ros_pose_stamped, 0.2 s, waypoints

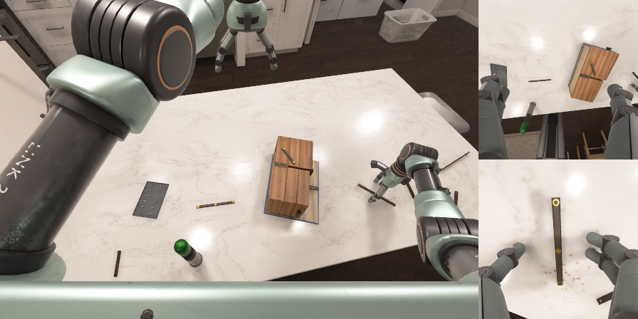R 490 -545 27, -1 0 -100, 79 -61 -1, 80, tips 0 -53 146, 12 44 145, -12 44 145. L 647 -19 465, 0 0 -100, 0 -100 0, 126, tips 0 75 145, 12 -74 147, -12 -74 147. Base. Head 0 56. Camera 126 -2 786, 56 0 -83, 0 -100 0
right_pose: {position: {x: 0.4896, y: -0.5451, z: 0.0271}, orientation: {x: -0.898, y: -0.439, z: 0.001, w: 0.003}}
right_gripper: {position: 0.0795}
right_thumb: {thumb_x: 0.0000, thumb_y: -0.0529, thumb_z: 0.1458}
right_index: {index_x: 0.0115, index_y: 0.0438, index_z: 0.1452}
right_middle: {middle_x: -0.0115, middle_y: 0.0438, middle_z: 0.1452}
left_pose: {position: {x: 0.6474, y: -0.0192, z: 0.4649}, orientation: {x: -1.000, y: 0.000, z: 0.001, w: 0.000}}
left_gripper: {position: 0.1261}
left_thumb: {thumb_x: 0.0000, thumb_y: 0.0752, thumb_z: 0.1454}
left_index: {index_x: 0.0115, index_y: -0.0741, index_z: 0.1465}
left_middle: {middle_x: -0.0115, middle_y: -0.0741, middle_z: 0.1465}
base: {forward: 0.0000, left: 0.0000, turn_left: 0.000}
head: {pan: 0.001, tilt: 0.977}

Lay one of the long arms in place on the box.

right_pose: {position: {x: 0.4892, y: -0.5465, z: 0.0256}, orientation: {x: -0.896, y: -0.443, z: 0.003, w: 0.000}}
right_gripper: {position: 0.0610}
right_thumb: {thumb_x: 0.0000, thumb_y: -0.0444, thumb_z: 0.1442}
right_index: {index_x: 0.0115, index_y: 0.0313, index_z: 0.1315}
right_middle: {middle_x: -0.0115, middle_y: 0.0313, middle_z: 0.1315}
left_pose: {position: {x: 0.6473, y: -0.0192, z: 0.4649}, orientation: {x: -1.000, y: 0.000, z: 0.000, w: -0.001}}
head: {pan: 0.001, tilt: 0.979}
